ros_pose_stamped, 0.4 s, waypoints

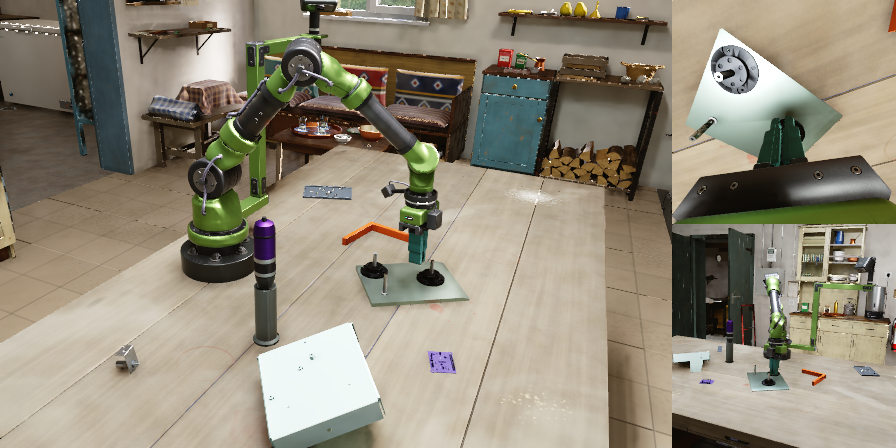R 415 151 814, 5 0 -100, 18 98 1, 6. Camera 668 -895 1361, -36 84 -41, 91 41 4
pose: {position: {x: 0.4149, y: 0.1510, z: 0.8143}, orientation: {x: 0.091, y: 0.996, z: 0.001, w: 0.024}}
gripper: {position: 0.0062}

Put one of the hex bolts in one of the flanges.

pose: {position: {x: 0.4138, y: 0.1515, z: 0.7982}, orientation: {x: 0.091, y: 0.996, z: 0.001, w: 0.024}}
gripper: {position: 0.0003}
